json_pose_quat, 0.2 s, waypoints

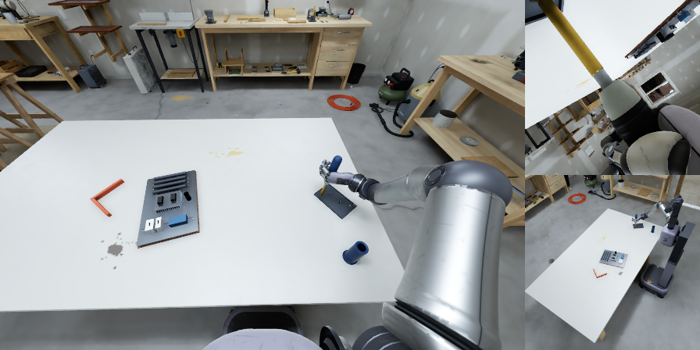R 610 -254 901, 99 14 -6, -14 98 -15, 0, tips 14 53 99, 17 60 105, 4 33 102, -11 49 102. Base. Head 0 50. Camera 128 -2 1411, 65 0 -76, 0 -100 0
{"arm": {"position": [0.610, -0.254, 0.901], "rotation": [0.686, -0.105, 0.720, -0.006], "gripper": 0.000, "thumb": [0.014, 0.053, 0.099], "index": [0.017, 0.060, 0.105], "middle": [0.004, 0.033, 0.102], "ring": [-0.011, 0.049, 0.102]}, "base": [0.000, 0.000, 0.000], "head": [-0.001, 0.866]}

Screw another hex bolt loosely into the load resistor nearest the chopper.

{"arm": {"position": [0.611, -0.254, 0.906], "rotation": [0.688, -0.109, 0.718, -0.002], "thumb": [0.016, 0.072, 0.086], "index": [0.017, 0.055, 0.104], "middle": [0.005, 0.027, 0.098]}}
